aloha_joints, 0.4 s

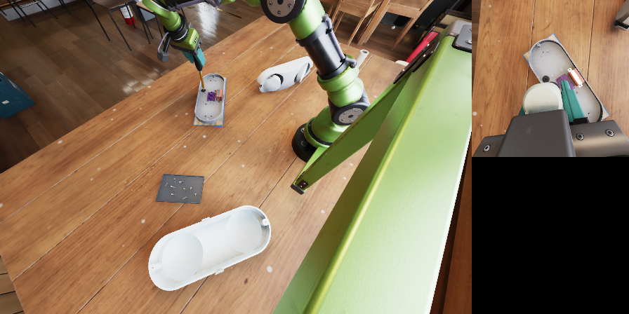R joints -32 41 -21 67 -41 88 69, 520 82 180, 12 -44 -89, -97 -26 0, 34. Camera 21 451 527, 30 -36 -88, -77 -64 0
[-0.556, 0.719, -0.363, 1.171, -0.707, 1.544, 1.201, 0.37]

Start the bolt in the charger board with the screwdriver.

[-0.546, 0.683, -0.366, 1.253, -0.696, 1.478, 1.225, 0.00]
